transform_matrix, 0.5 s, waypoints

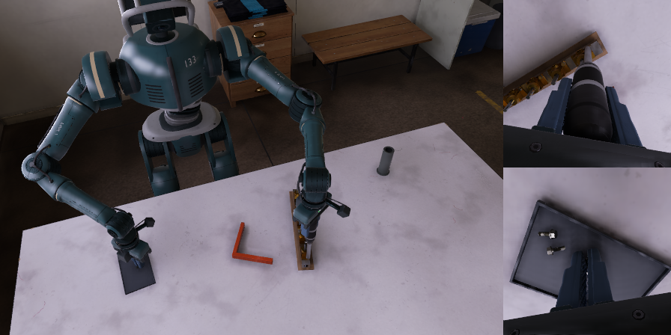R 449 -248 15, 0 0 -100, 69 72 0, 4. L 609 265 188, -3 -1 -100, 51 -86 -1, 33. Base. Camera 1198 -37 1123, -67 16 -72, 29 96 -5
right matrix: -0.720 0.694 0.001 0.449 0.694 0.720 0.001 -0.248 0.000 0.001 -1.000 0.015; gripper: 0.004
left matrix: 0.862 0.506 -0.026 0.609 0.506 -0.862 -0.009 0.265 -0.027 -0.005 -1.000 0.188; gripper: 0.033
base: 0.000 0.000 0.000

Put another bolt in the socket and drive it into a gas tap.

right matrix: -0.720 0.694 0.002 0.450 0.694 0.720 0.002 -0.248 0.000 0.003 -1.000 0.014; gripper: 0.000
left matrix: 0.862 0.506 -0.026 0.609 0.506 -0.862 -0.016 0.265 -0.030 0.001 -1.000 0.181; gripper: 0.000
